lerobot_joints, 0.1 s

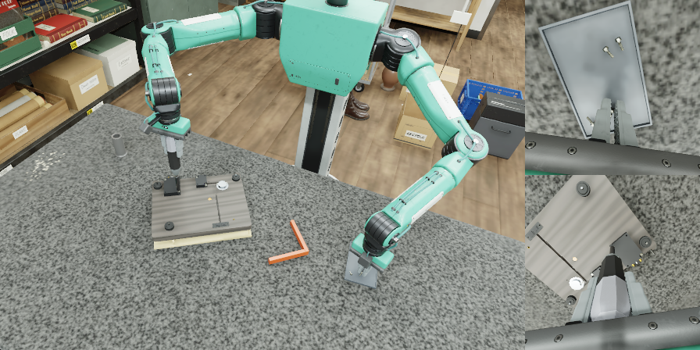R joints 84 44 -81 86 85 -94 37, 664 -285 1007, 0 0 -100, 9 -100 0, 32. L joints 61 45 -78 75 72 -76 11, 655 361 777, 0 0 -100, 31 95 0, 6. Torso joints 659. Base. Camera 1359 272 1751, -67 -25 -69, -40 91 6
{"right_j1.pos": 84.3, "right_j2.pos": 44.3, "right_j3.pos": -81.4, "right_j4.pos": 86.3, "right_j5.pos": 85.5, "right_j6.pos": -94.0, "right_j7.pos": 36.5, "right_grip.pos": 29, "left_j1.pos": 61.0, "left_j2.pos": 45.1, "left_j3.pos": -77.7, "left_j4.pos": 74.9, "left_j5.pos": 72.5, "left_j6.pos": -76.5, "left_j7.pos": 11.3, "left_grip.pos": 5, "t1.pos": 659.5, "forward.pos": 0.0, "left.pos": 0.0, "turn_left.pos": 0.0}

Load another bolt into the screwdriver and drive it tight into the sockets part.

{"right_j1.pos": 84.3, "right_j2.pos": 44.3, "right_j3.pos": -81.4, "right_j4.pos": 86.3, "right_j5.pos": 85.5, "right_j6.pos": -94.1, "right_j7.pos": 36.6, "right_grip.pos": 20, "left_j1.pos": 61.0, "left_j2.pos": 45.1, "left_j3.pos": -77.7, "left_j4.pos": 74.8, "left_j5.pos": 72.5, "left_j6.pos": -76.4, "left_j7.pos": 11.2, "left_grip.pos": 19, "t1.pos": 659.6, "forward.pos": 0.0, "left.pos": 0.1, "turn_left.pos": 0.0}
